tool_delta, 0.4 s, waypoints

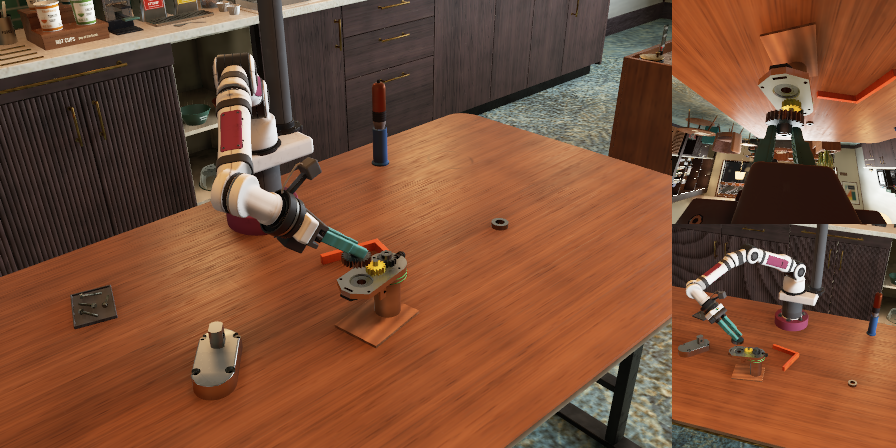R -1 561 924, 67 64 39, -49 -1 87, 19. Camera 737, -3 49 87, 100 5 0

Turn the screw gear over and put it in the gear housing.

R512498517499496498481
